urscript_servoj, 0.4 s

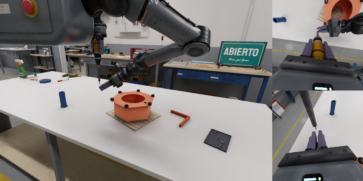R joints 45 60 -85 120 -35 14 -148, 273 -60 963, -19 83 -52, 97 23 0, 9. L joints 128 1 -103 124 -58 25 22, 271 -47 1164, 0 0 -100, -23 -97 0, 35. Torso joints 518. Base. Camera -433 -428 1221, 92 21 -33, 23 -97 2
servoj([0.7898, 1.0397, -1.4786, 2.1000, -0.6136, 0.2367, -2.5763]) # right
rq_move(230) # right
servoj([2.2412, 0.0149, -1.7917, 2.1570, -1.0150, 0.4449, 0.3895]) # left
rq_move(159) # left
set_torso([0.518])
set_base([0.000, 0.000, 0.0000])

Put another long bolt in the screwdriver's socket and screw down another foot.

servoj([0.8743, 1.0795, -1.4322, 2.0847, -0.7121, 0.2884, -2.4801]) # right
rq_move(229) # right
servoj([2.2432, 0.0168, -1.7911, 2.1558, -1.0160, 0.4477, 0.3872]) # left
rq_move(255) # left
set_base([0.000, 0.000, -0.0001])
